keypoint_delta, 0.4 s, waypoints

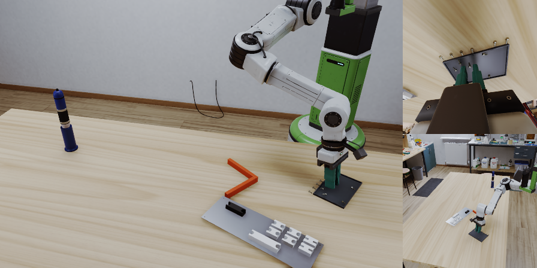R 397 692 828, 12 98 -13, 73 0 69, 15. Base. Camera 721, 0 53 85, 100 0 0

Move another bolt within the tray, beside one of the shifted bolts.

R504510496500500500500500500 B500500500
